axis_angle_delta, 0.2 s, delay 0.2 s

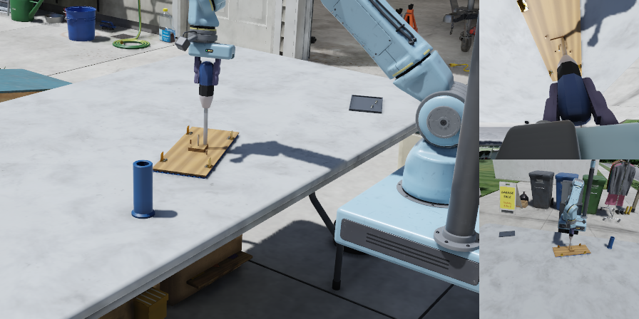R 650 77 185, -7 16 -98, -93 -37 0, 33. Base. Camera -459 1441 680, 54 -75 -37, -80 -60 4

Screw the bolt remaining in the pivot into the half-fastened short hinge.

position: 0.0 0.0 -0.4; gripper: 2.3
